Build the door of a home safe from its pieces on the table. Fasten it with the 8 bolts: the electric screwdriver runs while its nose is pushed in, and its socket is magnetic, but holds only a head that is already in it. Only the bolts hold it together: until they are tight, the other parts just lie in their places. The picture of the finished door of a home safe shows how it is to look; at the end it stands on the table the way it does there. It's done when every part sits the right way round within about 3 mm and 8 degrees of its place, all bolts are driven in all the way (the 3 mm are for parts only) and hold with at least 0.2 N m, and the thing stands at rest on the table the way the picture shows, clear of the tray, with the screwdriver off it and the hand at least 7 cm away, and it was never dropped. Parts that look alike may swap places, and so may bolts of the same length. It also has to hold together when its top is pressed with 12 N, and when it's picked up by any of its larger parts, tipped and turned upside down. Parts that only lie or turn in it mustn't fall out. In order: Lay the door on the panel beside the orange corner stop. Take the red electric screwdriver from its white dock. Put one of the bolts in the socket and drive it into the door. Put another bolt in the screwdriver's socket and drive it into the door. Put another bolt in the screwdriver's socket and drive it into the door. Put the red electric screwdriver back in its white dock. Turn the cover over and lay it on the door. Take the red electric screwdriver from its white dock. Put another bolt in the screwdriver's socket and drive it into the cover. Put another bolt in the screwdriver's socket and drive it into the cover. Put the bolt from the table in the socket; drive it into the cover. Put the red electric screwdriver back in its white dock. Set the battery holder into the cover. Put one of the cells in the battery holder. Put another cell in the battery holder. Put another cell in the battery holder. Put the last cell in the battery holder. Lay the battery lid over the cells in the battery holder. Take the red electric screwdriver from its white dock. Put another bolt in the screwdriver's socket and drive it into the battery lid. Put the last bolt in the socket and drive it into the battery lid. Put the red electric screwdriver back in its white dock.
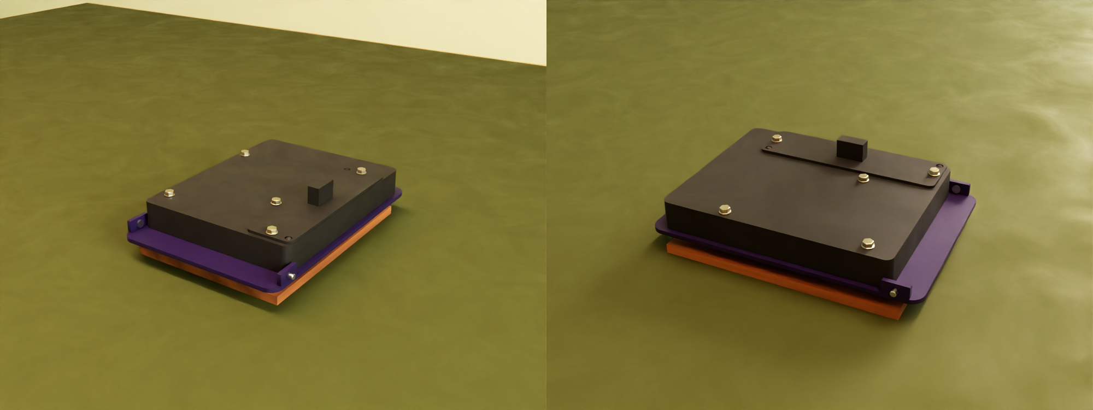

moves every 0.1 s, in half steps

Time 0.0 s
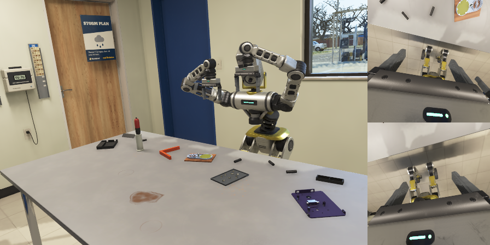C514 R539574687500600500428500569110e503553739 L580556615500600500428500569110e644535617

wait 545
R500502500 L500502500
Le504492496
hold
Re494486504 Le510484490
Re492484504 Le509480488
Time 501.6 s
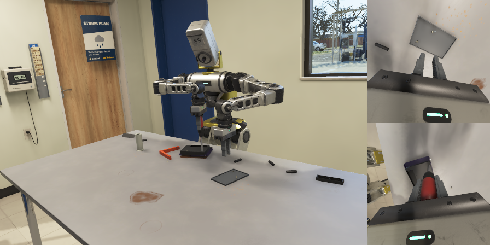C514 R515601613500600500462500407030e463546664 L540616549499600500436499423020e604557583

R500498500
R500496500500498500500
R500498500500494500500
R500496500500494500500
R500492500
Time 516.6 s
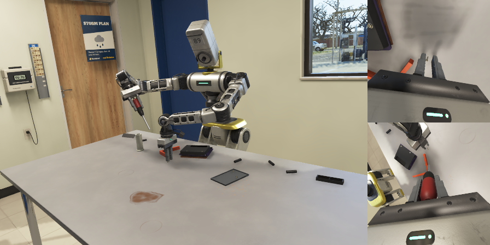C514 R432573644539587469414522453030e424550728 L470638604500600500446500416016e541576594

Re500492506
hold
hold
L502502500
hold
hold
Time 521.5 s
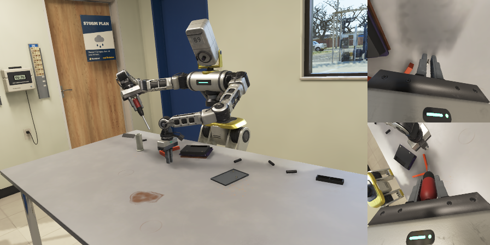C514 R432573644538587469414521453030e424549728 L471641604500600500439500421010e541577595

L500502500
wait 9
L500502500500500500490
hold
hold
hold
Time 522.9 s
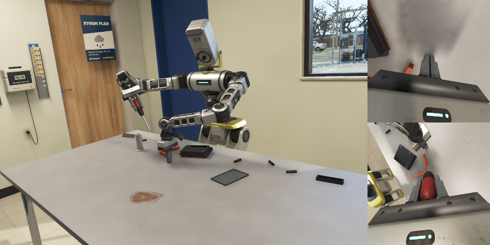C514 R432573644538587468414521453030e424549728 L471641605500600500439500421002e541577595

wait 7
L500500500
L500496500
L500490500
L498482498
L500482500
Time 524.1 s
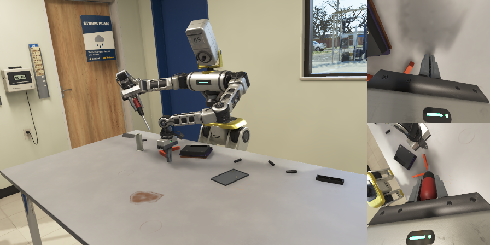C514 R432573644538587469414521453030e424549728 L470639604500600500439500421002e541576594

L500484500
L500490500
L500494500
hold
hold
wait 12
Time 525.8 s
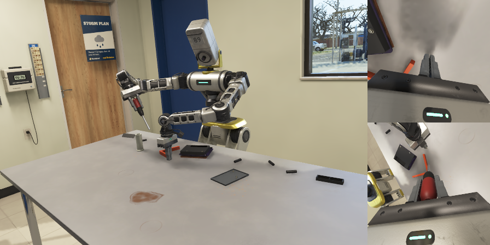C514 R432573644538587469414521453030e424549728 L471637605500600500439500421002e542575594

R508498496500502498500 L502496498502502502500
R515500485502508496500 L504488498504502506500
R531502469506514494500 L512480493511500512500e535496474
R546504454510522492500 L519474487517500519500
R561502439514530489500e504492448 L529466479525502531500
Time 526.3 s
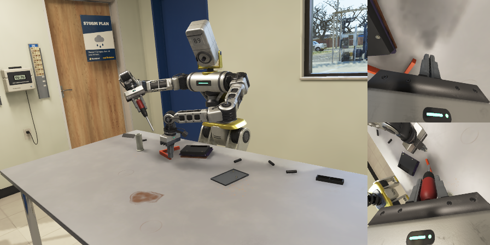C514 R440573637539586468410528466030e424550723 L473632603489599509438500421002e549575589

R573502429515536487500 L537460476534502540500
R578504422515538487500 L543456474540502546500
R578506420515538485500 L543454472542502550500
R574506422515538485500 L539458474536502546500
R573506425515536487500e526488425 L535464478530502539500
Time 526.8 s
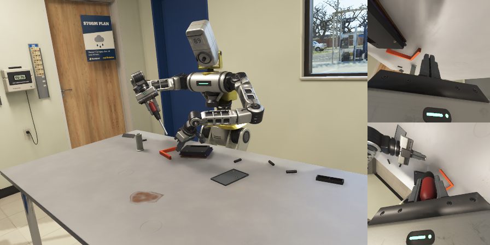C514 R460575616539587468409542503030e428548704 L484621596451578540437500422002e580579584

R563510435514530489500 L525472485523502529500
R552518448510524492500 L517480487517502521500
R536524464506516494500 L510490492509500512500
R523524477502508496500
R513518487
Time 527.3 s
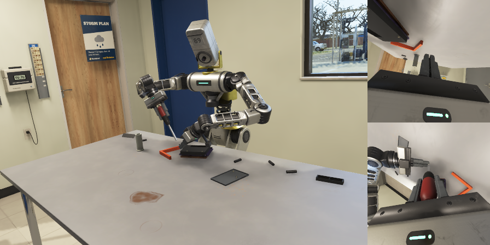C514 R471581605539587468414546520030e434548692 L488617593442566547436499423002e589580586

R508512494
R504506498
hold
hold
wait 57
R500500500
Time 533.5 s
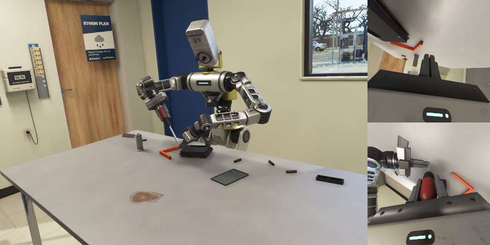C514 R472582605539587468414546520030e435549691 L488617593442566547436499423002e589580586

R504506504
R508512506
R508514504
R506510498 L500498500
R504506496
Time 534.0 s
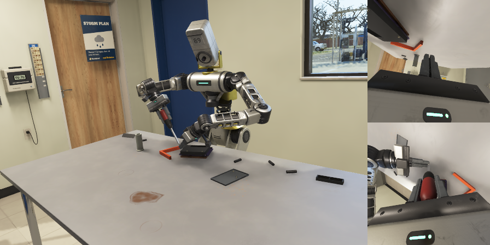C514 R473585605539587468414546520030e434551691 L488617593442566547436499423002e589580586

R502504498
R502502500
R502502500498496502500
R502502500490478508500
R500502500483460515500e500498498
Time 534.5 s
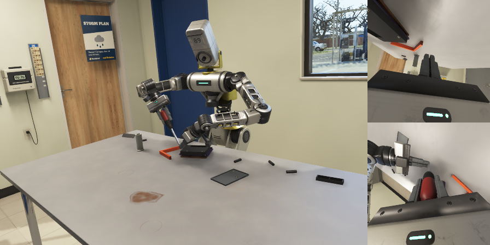C514 R474586605539586468410543509030e435551691 L488617593442567547436499423002e589580586

R500500500479452517500 Le500496498
R500500498479452517500
R500500500479452519500
R500504500479450519500
R500500500479450519500
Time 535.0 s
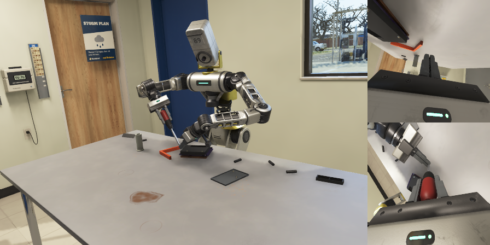C514 R473586605539586468412525460030e435551691 L488617593442567547436499423001e589579586

R500500500479452519500
R502500502479452519500
R500502500479450517500
R500502500479450517500
R502500500479452519500
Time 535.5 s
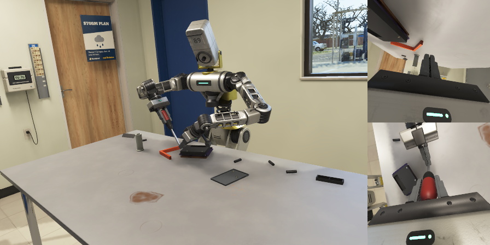C514 R474586605539586468437500423030e435553691 L487617593442566547436499423001e589579586

R502498500479452519500
R500498500481456517500
R500500500488472509500
R500502500
hold
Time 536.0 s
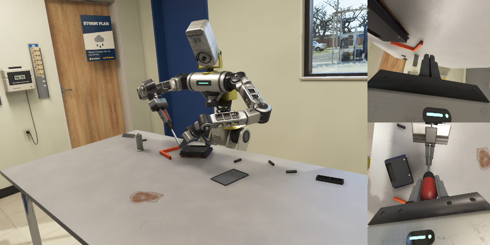C514 R474586605539586468459485410030e435554690 L488617593442567547436499423002e589579586

R500500500500500500500
hold
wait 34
L500500500502500500515
L500500500502500500508
hold
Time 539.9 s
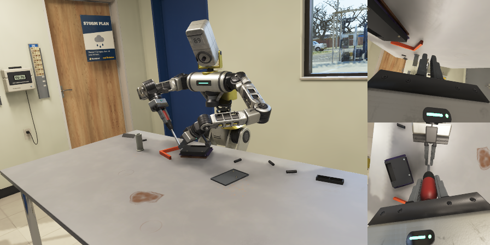C514 R474586605539587468459485410030e435554690 L487617593442566548436500423010e589579586

hold
hold
R500494500
R498492502
R500488508500500502500e496486504 L506498498
R505486514502500504500 L512494491498500500505
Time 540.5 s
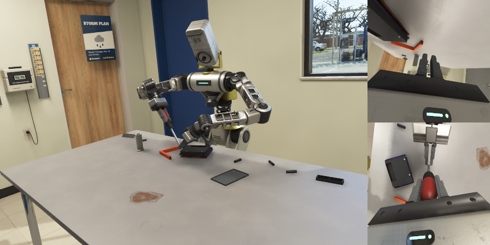C514 R474585605538587468459485410030e435553691 L488617593442566548436500423010e589579586

R517486521506500506500 L525492479496500496500
R533490528510500510500 L539494468492500490504
R554496538513500515500 L556494451485500485500
R570502545515500521500 L571496439481500477500
R580506548519500523500e522466467 L581500430477500471500
